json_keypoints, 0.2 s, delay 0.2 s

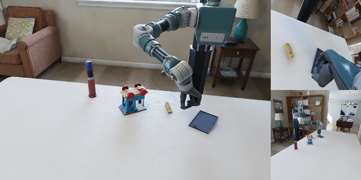R 549 -124 69, 24 -2 -97, -73 65 -20, 0, tips 17 37 107, 19 57 108, 6 43 74, -10 40 66, -21 39 60. Base. Camera 1397 -248 662, -85 -12 -51, -15 99 1
{"arm": {"points": [519.5, -121.7, 185.5, 555.9, -130.4, 71.1, 541.2, -117.4, 67.1], "thumb": [17.4, 36.5, 106.5], "index": [18.5, 57.2, 107.8], "middle": [6.4, 43.1, 74.3], "ring": [-9.7, 40.1, 66.3], "little": [-21.2, 39.2, 59.6]}, "base": [0.0, 0.0, 0.000]}

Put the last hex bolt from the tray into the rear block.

{"arm": {"points": [548.2, -95.7, 193.4, 576.0, -99.0, 76.3, 556.9, -93.9, 73.3], "thumb": [17.3, 36.4, 106.5], "index": [18.4, 56.7, 108.5], "middle": [6.4, 43.2, 74.5], "little": [-21.0, 39.2, 59.7]}}
